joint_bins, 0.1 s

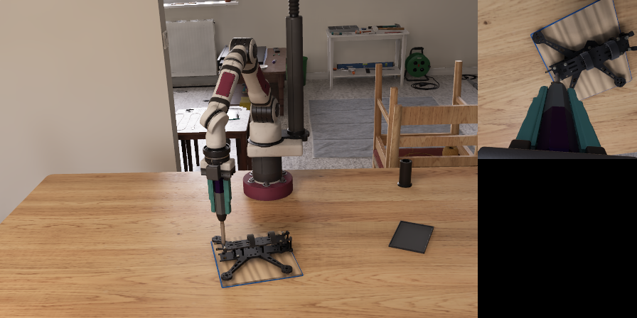R joints 13 34 86 -20 70 -17, 440 -101 163, 0 0 -100, 26 97 0, 28. Camera 1703 94 830, -92 -10 -38, -9 99 -6

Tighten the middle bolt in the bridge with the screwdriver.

128 128 128 128 127 128 0
